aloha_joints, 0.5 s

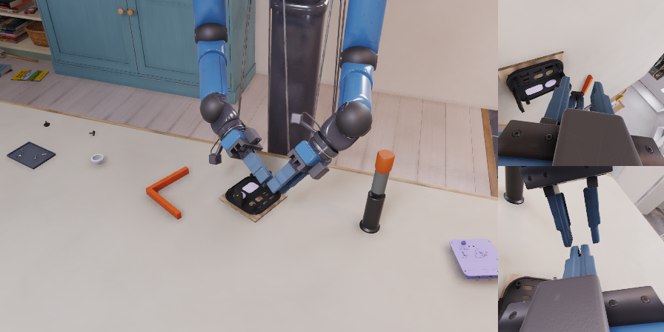R joints -23 -6 92 57 -34 -104, 496 74 118, 56 75 -36, 75 -27 60, 2. L joints 5 1 99 41 -81 53, 515 113 116, 34 -61 -71, 73 -31 61, 32. Torso joints 716. Base. Camera 1292 293 807, -74 -24 -62, -31 95 0
[0.094, 0.015, 1.728, 0.707, -1.419, 0.927, 0.34, -0.398, -0.102, 1.609, 1.000, -0.592, -1.814, 0.02, 0.716, 0.000, 0.000, 0.000]

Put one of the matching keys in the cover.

[0.142, -0.120, 1.971, 0.477, -1.648, 0.624, 0.34, -0.510, 0.039, 1.665, 0.538, -1.164, -1.223, 0.03, 0.716, 0.000, 0.000, 0.000]
